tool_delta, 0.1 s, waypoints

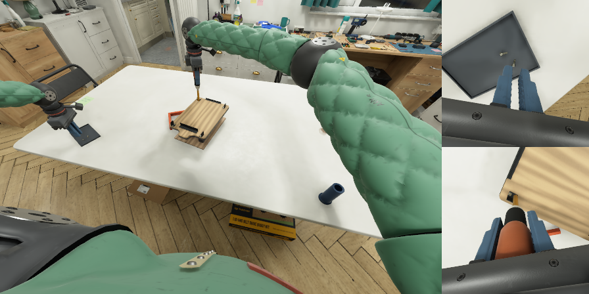R -118 396 782, -3 100 3, 24 3 -97, 34. L -693 550 552, 0 100 -1, 15 0 -99, 11. Camera 605, 0 76 65, 100 -1 0

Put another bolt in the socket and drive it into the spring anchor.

R500501501499500500466 L500500500
